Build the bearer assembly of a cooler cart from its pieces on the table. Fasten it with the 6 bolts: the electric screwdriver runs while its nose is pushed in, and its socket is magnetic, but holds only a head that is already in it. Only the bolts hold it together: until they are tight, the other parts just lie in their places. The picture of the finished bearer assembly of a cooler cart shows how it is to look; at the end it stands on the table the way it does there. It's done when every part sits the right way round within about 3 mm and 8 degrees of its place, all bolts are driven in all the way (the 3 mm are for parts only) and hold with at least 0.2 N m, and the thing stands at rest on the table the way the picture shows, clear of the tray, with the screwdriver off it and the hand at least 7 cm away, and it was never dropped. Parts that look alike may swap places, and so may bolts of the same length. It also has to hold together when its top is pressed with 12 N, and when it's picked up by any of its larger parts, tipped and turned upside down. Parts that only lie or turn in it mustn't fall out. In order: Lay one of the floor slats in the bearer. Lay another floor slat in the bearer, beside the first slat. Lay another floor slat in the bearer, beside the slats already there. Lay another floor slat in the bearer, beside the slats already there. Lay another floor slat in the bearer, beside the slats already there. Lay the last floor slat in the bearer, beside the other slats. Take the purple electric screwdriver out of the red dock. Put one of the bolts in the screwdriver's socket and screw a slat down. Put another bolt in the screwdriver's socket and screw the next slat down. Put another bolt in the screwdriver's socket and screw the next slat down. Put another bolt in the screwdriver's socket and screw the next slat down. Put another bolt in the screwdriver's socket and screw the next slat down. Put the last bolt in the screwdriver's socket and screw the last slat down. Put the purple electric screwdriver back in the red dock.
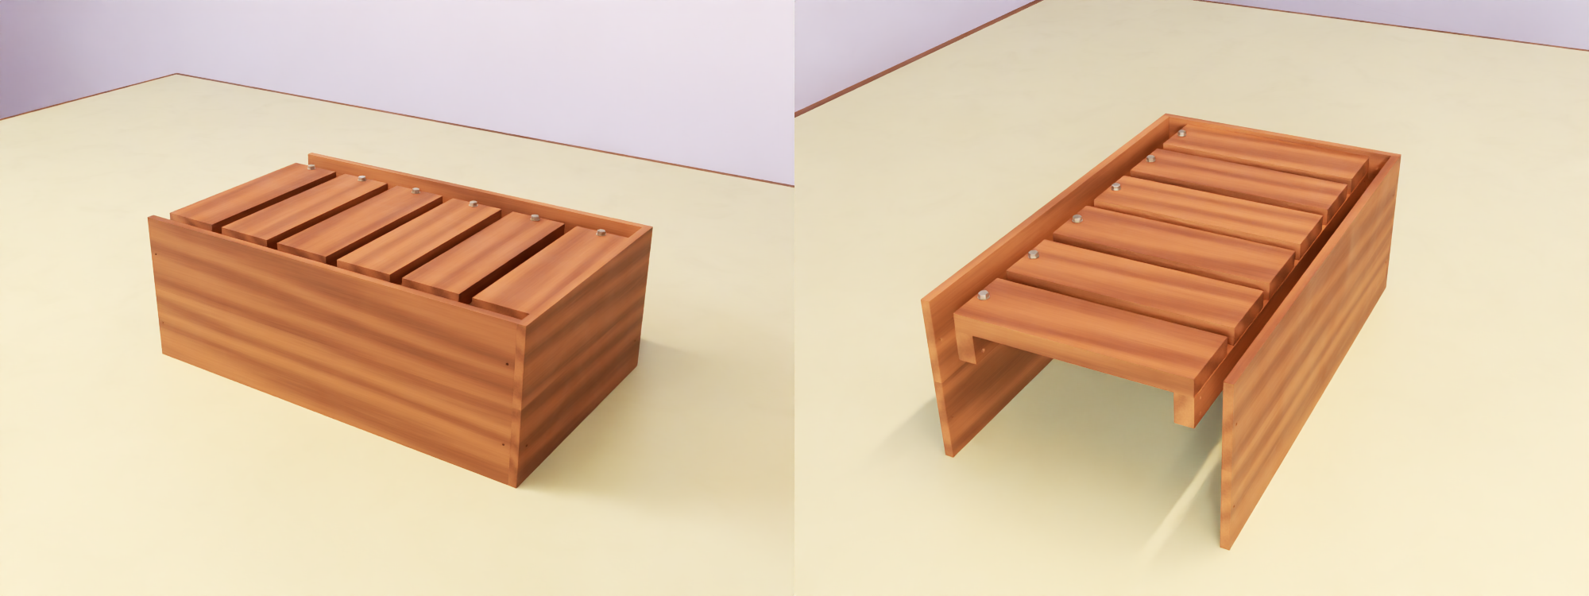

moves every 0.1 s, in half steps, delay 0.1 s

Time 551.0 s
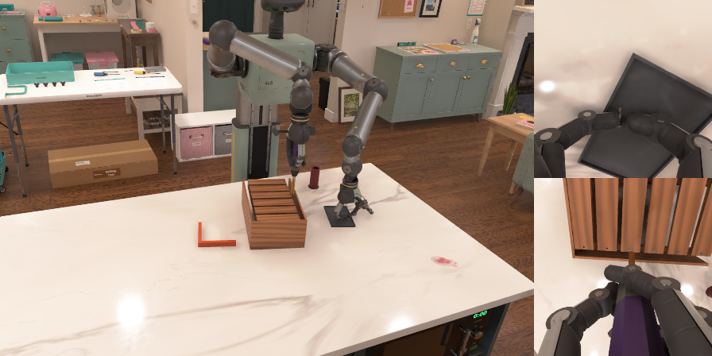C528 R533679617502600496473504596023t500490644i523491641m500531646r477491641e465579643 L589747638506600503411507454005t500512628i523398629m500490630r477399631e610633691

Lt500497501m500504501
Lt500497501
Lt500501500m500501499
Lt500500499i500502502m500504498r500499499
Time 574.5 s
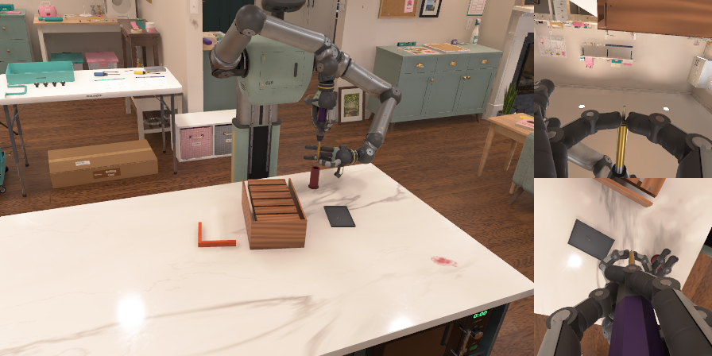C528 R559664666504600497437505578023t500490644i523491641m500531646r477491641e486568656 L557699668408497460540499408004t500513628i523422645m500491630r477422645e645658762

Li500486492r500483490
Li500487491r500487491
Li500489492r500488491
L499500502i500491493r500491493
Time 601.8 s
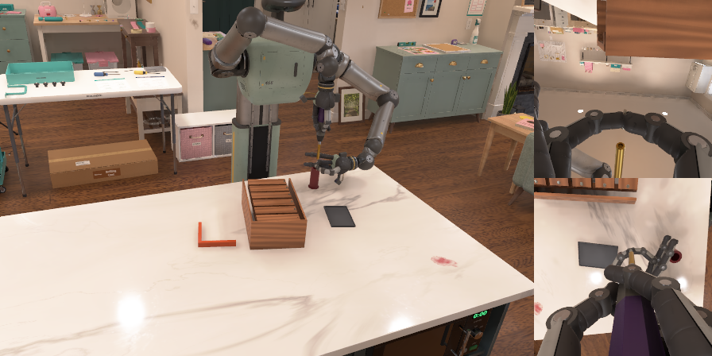C528 R559664665502600495472505596023t500490644i523491641m500531646r477491641e487569655 L558708667408500460540500408000t500508629i523411640m500495631r477411640e642662762

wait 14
Rr500501501
hold
hold
Lt500496497
Rr500499500
hold
hold
hold
Rr500500499
hold
hold
Lm500503499
Rr500501501
hold
hold
hold
Rr500500499
hold
hold
Rr500501501
hold
hold
hold
hold
hold
hold
hold
hold
hold
Rr500499500
hold
hold
hold
hold
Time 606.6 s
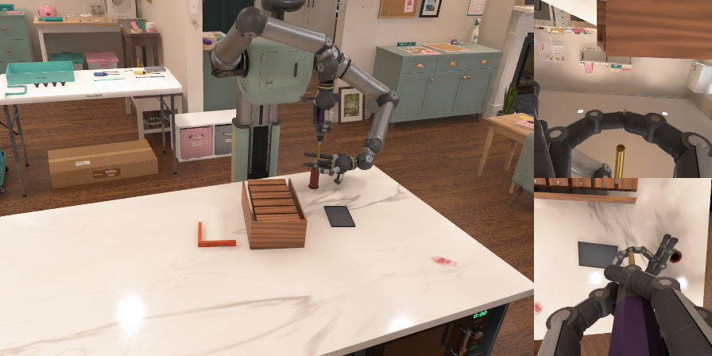C528 R559664665502600495472505596023t500490644i523491641m500531646r477491641e487569655 L558708667408500460540500408000t500508629i523411640m500495631r477411640e642662761

L498496501
R496496501500498500500 L496490501
R496496501500496500500 L498482501
L498474501
L498474501
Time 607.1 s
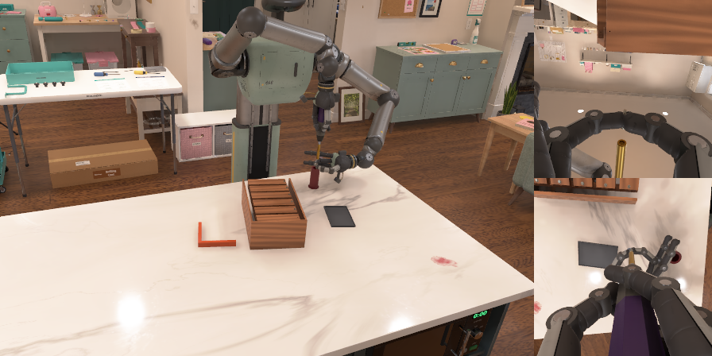C528 R558664665502600495471505595023t500490644i523491641m500531646r477491641e486569655 L557706667408500460540500408000t500508629i523411640m500495631r477411640e643662762

L498480501
L498486501
hold
hold
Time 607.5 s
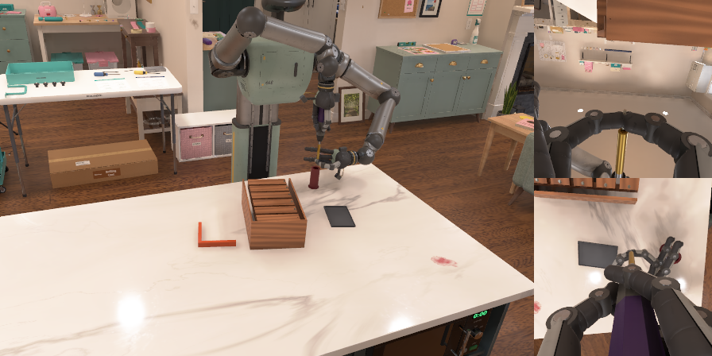C528 R558664665502600495471505595023t500490644i523491641m500531646r477491641e486569655 L557702667408500460540500408000t500508629i523411640m500495631r477411640e644660763

R497498503
hold
Rr500499499
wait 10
L499496502
L499494502499502502500
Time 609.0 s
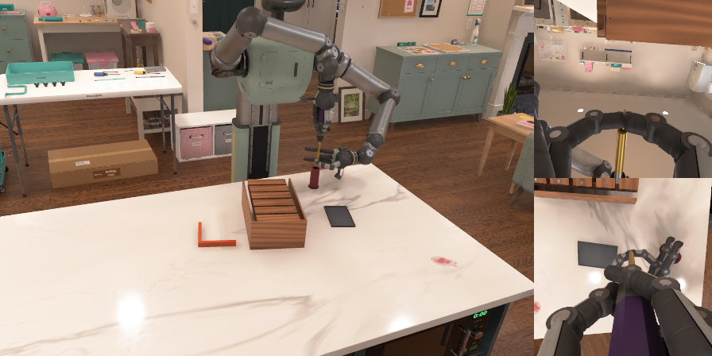C528 R558664665502600495471505595023t500490644i523491641m500531646r477491641e487569655 L557702667408500460540500408000t500508629i523411640m500495631r477411640e644660763

L498490501
Rr500501500 L496488501497500503500
L498490501497500503500
hold
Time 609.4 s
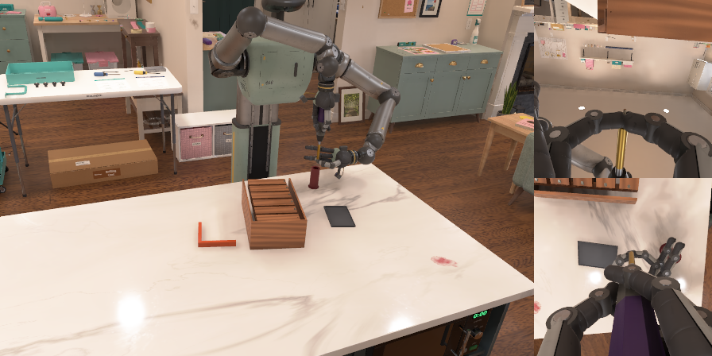C528 R558664665502600495471505595023t500490644i523491641m500531646r477491641e486569655 L557701668408498460540500408000t500508629i523411640m500495631r477411640e644660763

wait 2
Lt500495496m500504498r500501501
Li500502501m500505498r500503501
Lt500494496i500503502r500503502
Li500504502m500506497r500504502
Li500505502r500506503
Li500504502r500504502
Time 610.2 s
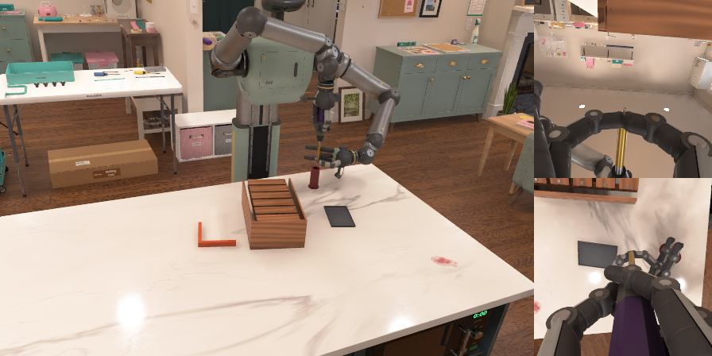C528 R558664665502600495471505595023t500490644i523491641m500531646r477491641e486569655 L558700667408497461539500408000t500508629i523414641m500495631r477414641e644660763

Li500505502r500505502
Li500505502r500504502
hold
hold
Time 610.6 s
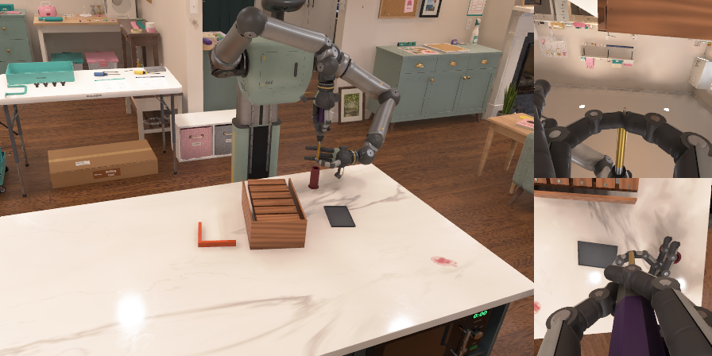C528 R558664665502600495471505595023t500490644i523491641m500531646r477491641e486569655 L558700667408497461539500408000t500508629i523420644m500495631r477420644e644660763

Li500501501
Ri500499499 Lr500501500
hold
hold
hold
hold
hold
hold
hold
hold
Ri500501500
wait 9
Lt500496497m500505498
Lt500499499m500502499
Lt500501500m500499500
Ri500500501
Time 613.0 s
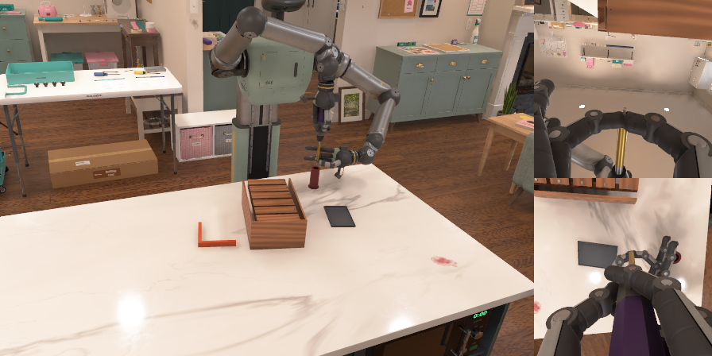C528 R558664665502600495471505595023t500490644i523491641m500531646r477491641e486569655 L558700667408497461539500408000t500508629i523422645m500495631r477423645e644660763

L498500501t500501500
R498496501 Lt500502500m500498500
Ri500499500 Lt500504500m500496500
Ri500499499 Lt500505500i500492496m500494500r500492496
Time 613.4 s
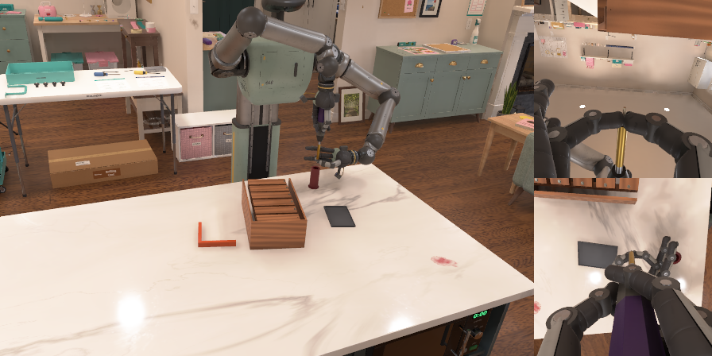C528 R558664665502600495471505595023t500490644i523492641m500531646r477491641e487569655 L558700667408497461539499408000t500510629i523422645m500494631r477423645e644660763

Lt500503500i500486492r500486492
Li500483490r500486492
Li500487491r500484490
Li500489492r500488492
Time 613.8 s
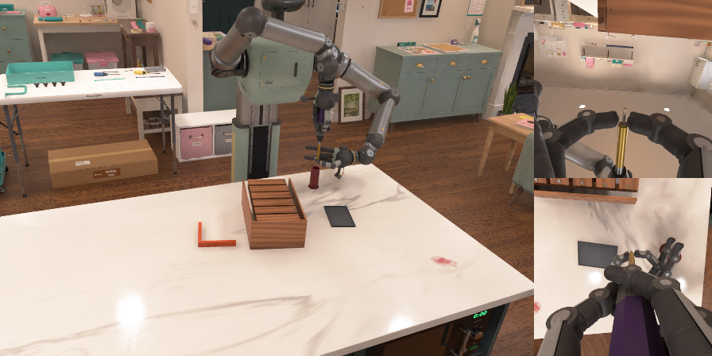C528 R559664665502600495471505595023t500490644i523491641m500531646r477491641e487569655 L558700667408497461539500408008t500513629i523410639m500488631r477411639e644660763

Li500492494r500491493
L499498502
Ri500500501 L503498505i500498498
L514498510
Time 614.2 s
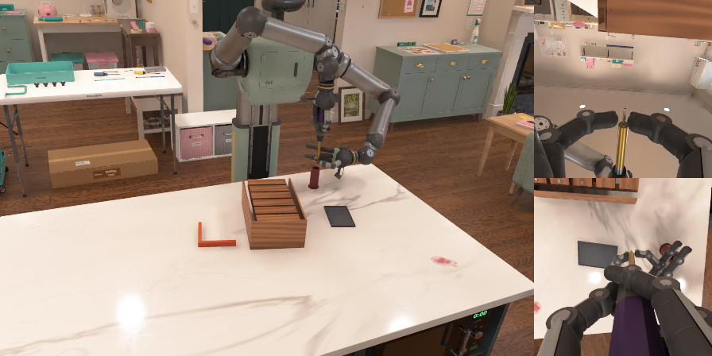C528 R559664665502600495471505595023t500490644i523491641m500531646r477491641e487569655 L558700668408497461539500408008t500513629i523398630m500488631r477399630e644660763

R496496499 L525498514t500502500i500498498m500499499
R495498490i500499499 L535494517505500491500t500505500m500495499
R490500476r500501501 L537488517508500480500t500509500i500497497m500492500
R481504452 L528478512515500463500t500511501m500489500
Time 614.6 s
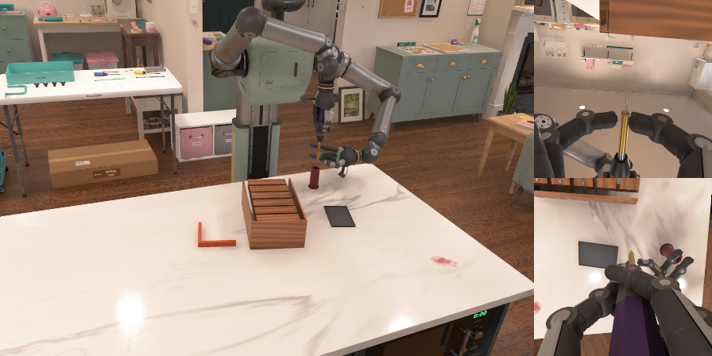C528 R558664664502600495471505595023t500490644i523491642m500531646r477491641e486569655 L563700670408500461539500408011t500515629i523400631m500487630r477398629e646656766

R473508429e475506486 L512470508524500447500t500512501m500488501
R469510409 L501462504528500433500t500512500m500488500
R466510398500502500500r500499500 L493460502531502426500t500511502m500490502
R463510393 L491460502534502422500t500508501m500494501
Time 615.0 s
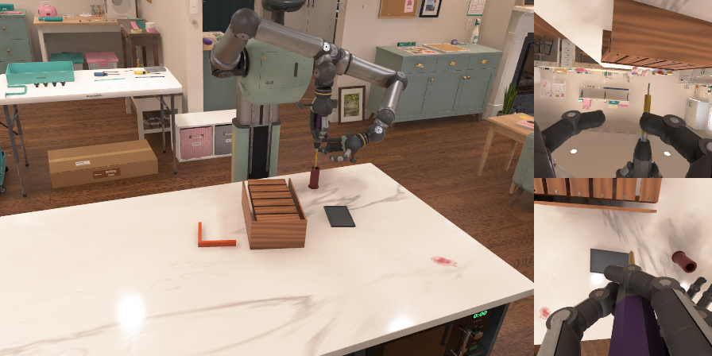C528 R554667649502600496471505595023t500490644i523491641m500531646r477492641e481571651 L567695672415538463540500408036t500527629i523400631m500473631r477398629e651642769

R463510395 L492464500533500424500e494452360
R465510395 L492462498534500422500
R466510398 L491462495533500424500m500499500
R469508403e505514491 L489466495529502431500e424396314
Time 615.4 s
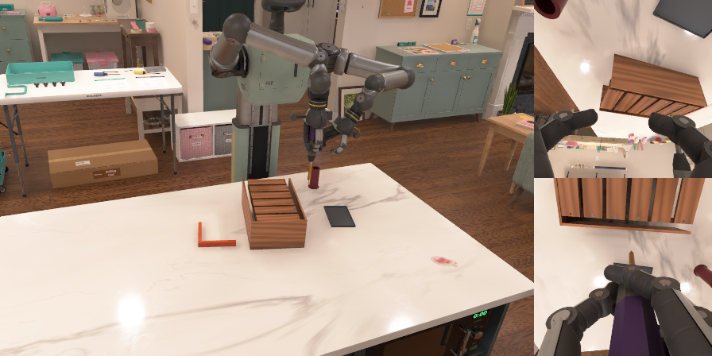C528 R547670626502600496471504596023t500490644i523491641m500531646r477491642e476575648 L567689672451585479540500408049t500534630i523400631m500468632r477398629e650631743

R469506407498502499500r500500499 L489472497526502441500e411360350
R473506408e514530488 L493480502520500454500e414368397
R471510410 L494486505514498467500e428406434
R474514421 L497492503510500480500
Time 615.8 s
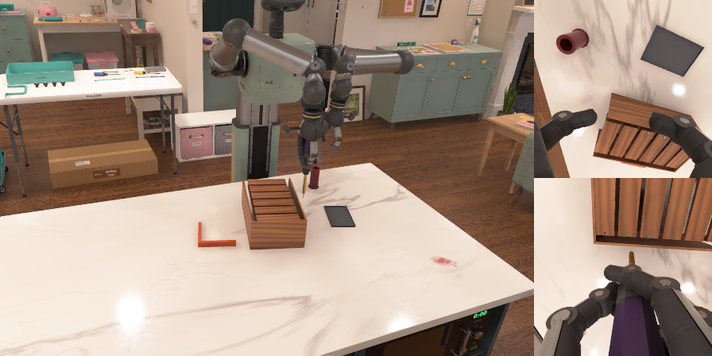C528 R540673602502600496472504596023t500490644i523491641m500531646r477491641e477581644 L566683671495600497539499408050t500535630i523400631m500467632r477398629e630601709

R481516440e521540487 L499496502504500493500
R490516466 Le497494497
R497512489e511528491
R498506499
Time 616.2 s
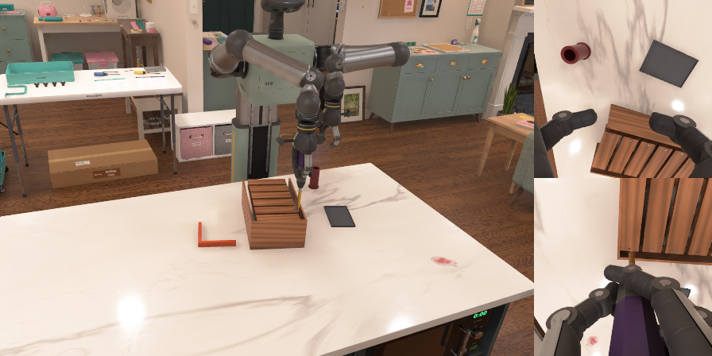C528 R536677590502600496472504596023t500490644i523491641m500531646r477491641e479586643 L567683671501600500540500408050t500535630i523400631m500467632r477398629e628599708

R495504503500502500500r500501501
R497498503
hold
Rr500499500
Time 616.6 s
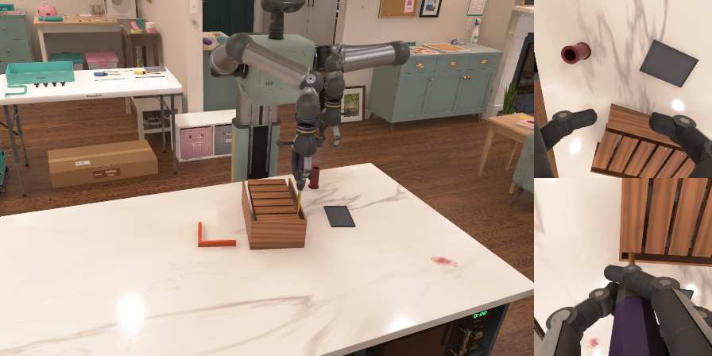C528 R536678590502600496473505596023t500490644i523491641m500531646r477492641e479588642 L566682671500600500540500408050t500535630i523400631m500467632r477398629e628599708

hold
hold
hold
hold
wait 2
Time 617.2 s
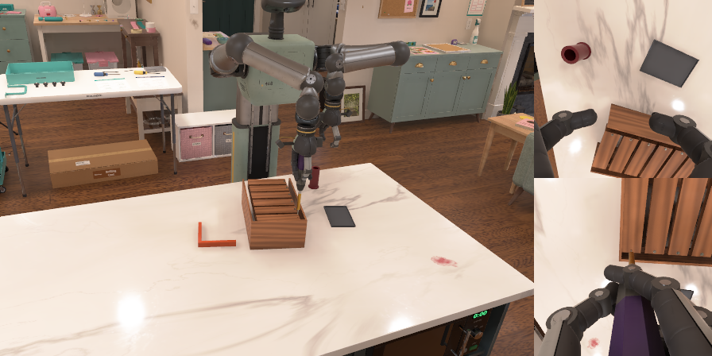C528 R536678590502600496473505596023t500490644i523491641m500531646r477491642e479588642 L567683671500600500540500408050t500535630i523400631m500467632r477398629e628599708

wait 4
Rr500499499
hold
hold
hold
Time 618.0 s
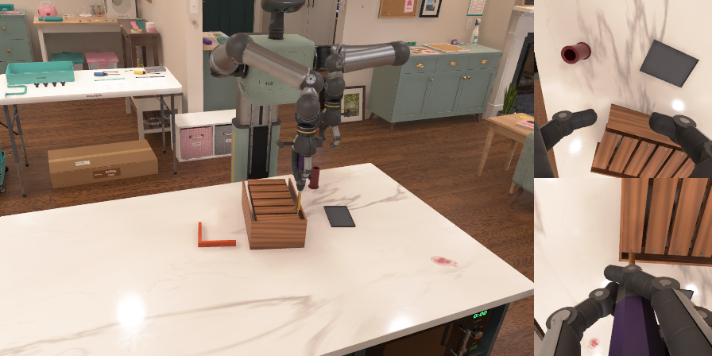C528 R536678590502600496473505596023t500490644i523491641m500531646r477491641e479588642 L567683671500600500540500408050t500535630i523400631m500467632r477398629e628599708

hold
hold
hold
hold
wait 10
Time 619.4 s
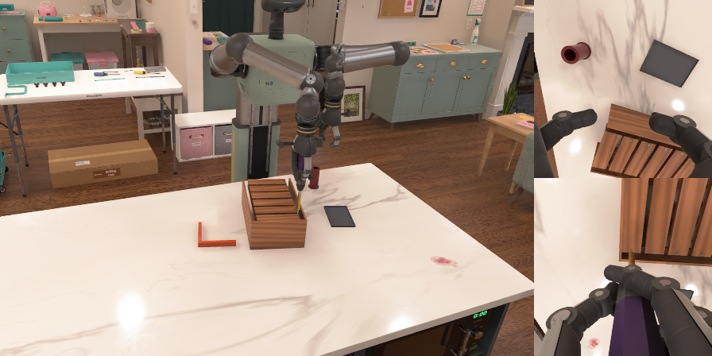C528 R536678590502600496473505596023t500490644i523491641m500531646r477491641e479588642 L567683671500600500540500408050t500535630i523400631m500467632r477398629e628599708

hold
hold
hold
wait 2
R499500504
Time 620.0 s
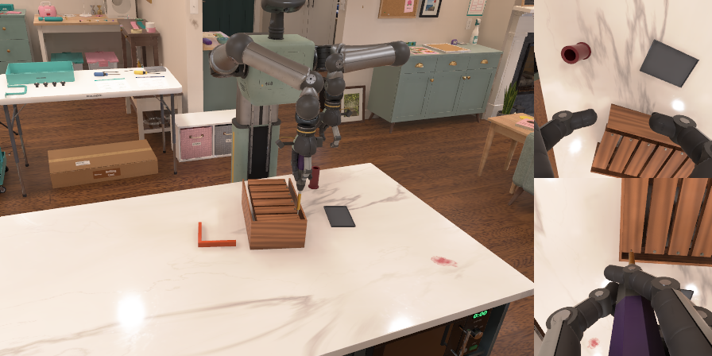C528 R536678590502600496473505596023t500490644i523491641m500531646r477491641e479588642 L567683671500600500540500408050t500535630i523400631m500467632r477398629e628599708

R501504504
R499506504
R499504504
R499504504
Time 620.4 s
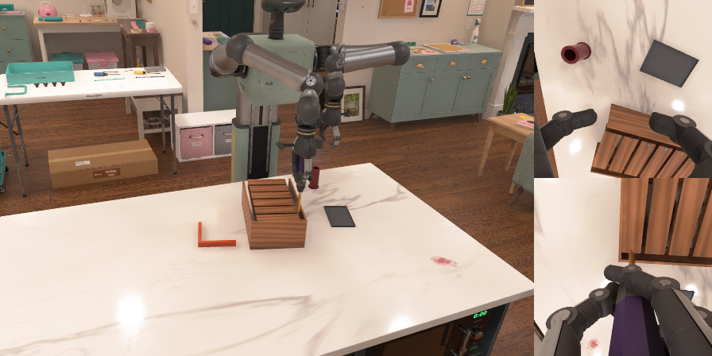C528 R536680590502600496473505596023t500490644i523491641m500531646r477491641e479589641 L567683671500600500540500408050t500535630i523400631m500467632r477398629e628599708

R499504504
R499502504
R499500504
R499500504
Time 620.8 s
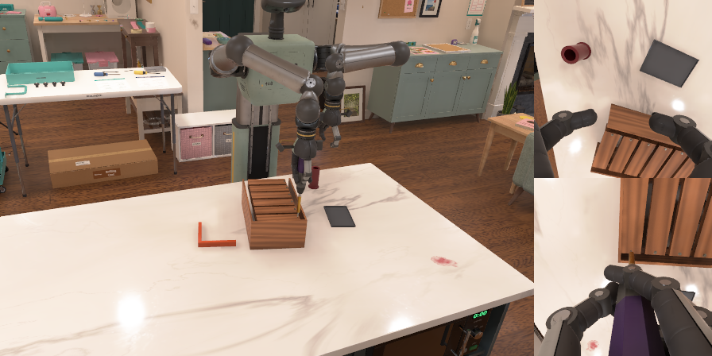C528 R536681590502600496473505596023t500490644i523491641m500531646r477491641e479590641 L567683671500600500540500408050t500535630i523400631m500467632r477398629e628599708

R498500501
R498500501
R499500504
R499500504
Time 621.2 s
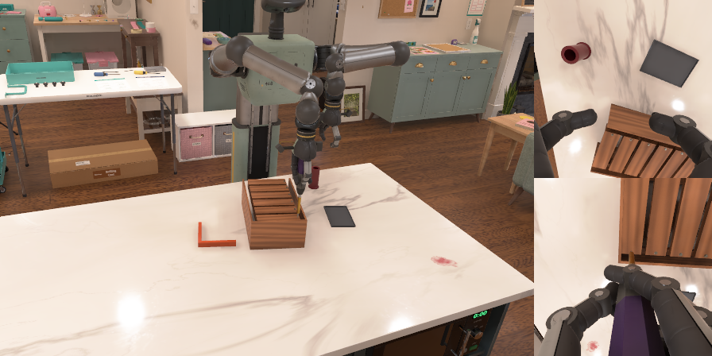C528 R536682590502600496473505596023t500490644i523491641m500531646r477491641e479590641 L567683671500600500540500408050t500535630i523400631m500467632r477398629e628599708

R499502504
R499504504
R499504504
R499504504
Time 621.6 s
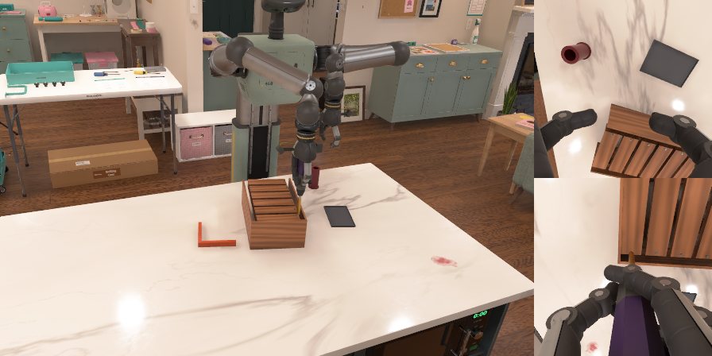C528 R536684590502600496473505596023t500490644i523491641m500531646r477491641e479591641 L567683671500600500540500408050t500535630i523400631m500467632r477398629e628599708

R499504504
hold
hold
hold
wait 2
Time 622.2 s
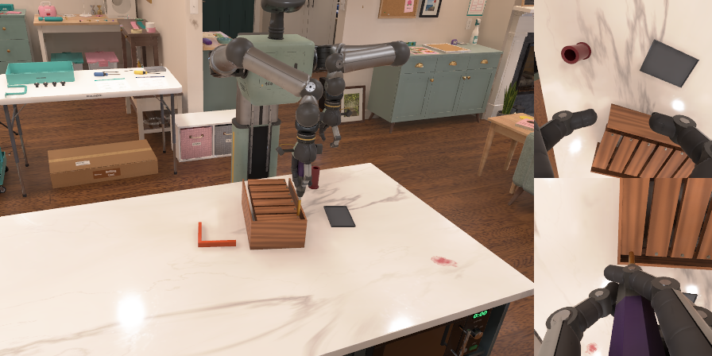C528 R537685590502600496473505596023t500490644i523491641m500531646r477491641e479592640 L567683671500600500540500408050t500535630i523400631m500467632r477398629e628599708

R498500501
R498504501
R497506503
R499508504
R499510504
hold
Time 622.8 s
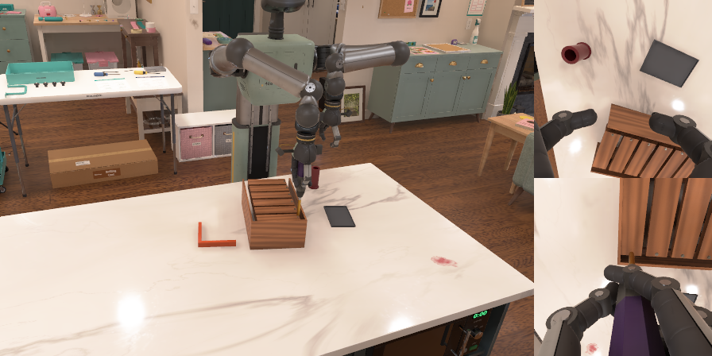C528 R537685590502600496473505596023t500490644i523491641m500531646r477491641e479592640 L567682672500600500540500408050t500535630i523400631m500467632r477398629e628599708

R498508501
R497510503
R499510504
R499510504
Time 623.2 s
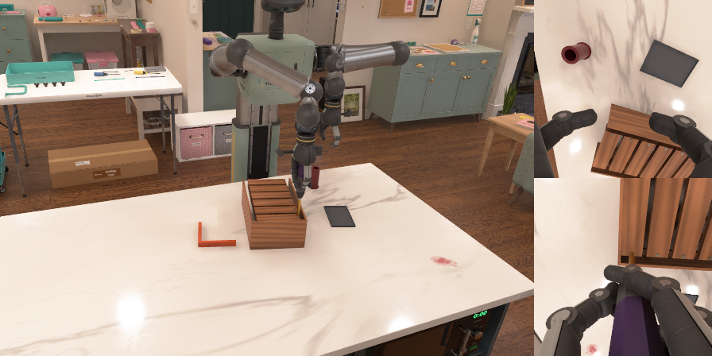C528 R536686590502600496473505596023t500490644i523491641m500531646r477491641e479592640 L567683672500600500540500408050t500535630i523400631m500467632r477398629e628599708

R497512503
hold
R499512504
hold
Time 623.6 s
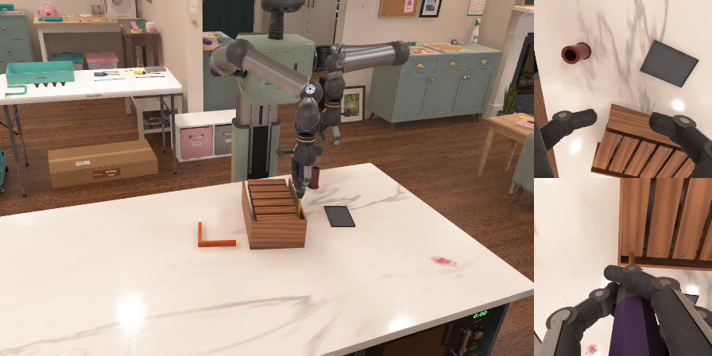C528 R537686590502600495473505596023t500490644i523491641m500531646r477491641e480593640 L567682672500600500540500408050t500535630i523400631m500467632r477398629e628599708

R497512503
R497514503
hold
hold
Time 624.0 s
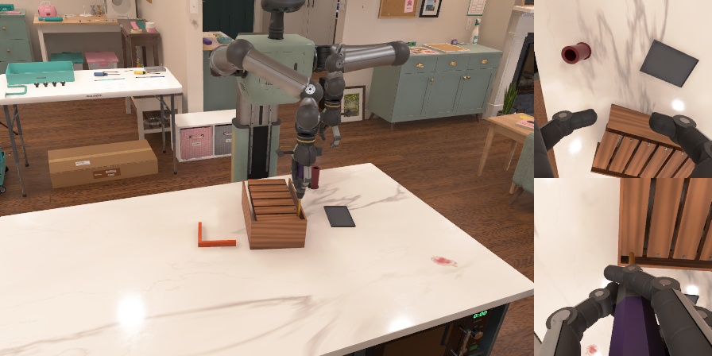C528 R537686590502600496473505596023t500490644i523491641m500531646r477491641e480593640 L567683672500600500540500408050t500535630i523400631m500467632r477398629e628599708

hold
hold
hold
hold
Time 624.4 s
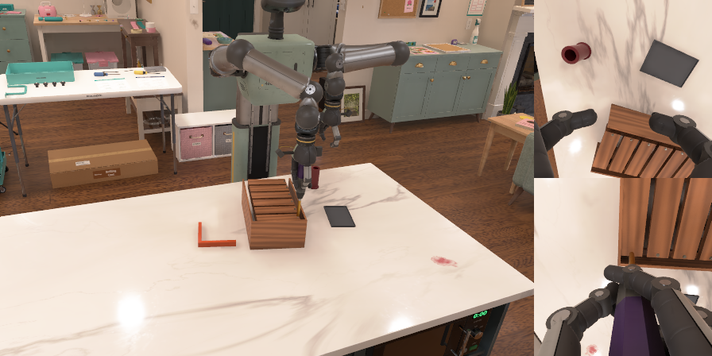C528 R537687590502600496473505596023t500490644i523491641m500531646r477491641e480593640 L567683672500600500540500408050t500535630i523400631m500467632r477398629e628599708

hold
R499514504
hold
hold
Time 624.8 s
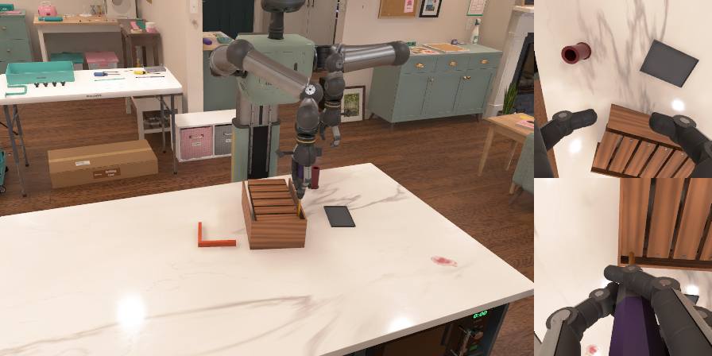C528 R537687590502600496473505596023t500490644i523491641m500531646r477491641e480593640 L567682672500600500540500408050t500535630i523400631m500467632r477398629e628599708

R497512503
hold
hold
R499514504t500524486
